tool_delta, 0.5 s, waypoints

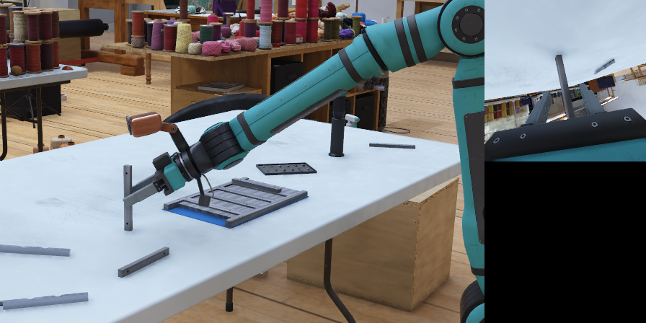R -222 497 1614, -87 50 -5, 6 -1 -100, 54. Base. Camera 572, 1 25 97, 100 -2 0

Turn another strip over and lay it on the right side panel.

R494500496493527496504
